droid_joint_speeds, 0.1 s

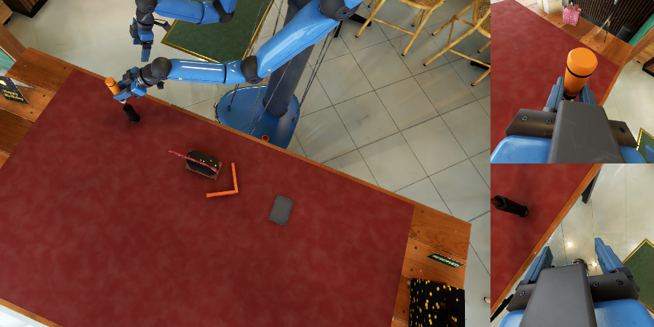R joints 13 4 117 1 -100 -1, 507 -312 178, 36 -8 -93, -20 -98 0, 84. L joints -33 28 72 -4 -43 4, 684 -164 213, 73 -42 -54, -50 -87 0, 32. Torso joints 707. Base. Camera 715 544 1154, -24 -20 -95, -78 62 7

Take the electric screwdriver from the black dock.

[0.00, 0.00, -0.01, 0.00, 0.00, 0.00, 0.11, -0.01, 0.05, 0.26, 0.01, -0.31, -0.01, 1.00, 0.000, 0.000, 0.000, 0.00]
